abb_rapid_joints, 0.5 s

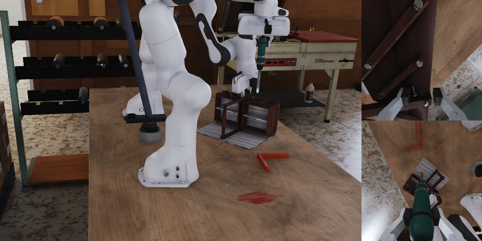R joints 18 -24 10 126 4 78 -49, 434 -150 451, 0 0 -100, -97 26 0, 30. L joints 15 7 19 138 -20 34 -3, 486 87 174, 13 10 -99, 79 59 16, 36. Camera -231 -1581 674, 22 91 -34, 98 -22 3
T_ROB_R: MoveAbsJ [17.8,-24.1,9.6,125.7,4.0,78.2,-49.4], vmax, fine, tool0;
T_ROB_R: g_MoveTo 30.4;
T_ROB_L: MoveAbsJ [15.3,6.6,18.6,137.6,-19.6,34.3,-3.2], vmax, fine, tool0;
T_ROB_L: g_MoveTo 36.1;

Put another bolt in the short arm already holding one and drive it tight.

T_ROB_R: MoveAbsJ [17.8,-24.2,9.5,125.6,4.1,78.3,-49.4], vmax, fine, tool0;
T_ROB_R: g_MoveTo 0.3;
T_ROB_L: MoveAbsJ [15.4,6.7,18.8,137.4,-19.0,34.9,-3.5], vmax, fine, tool0;
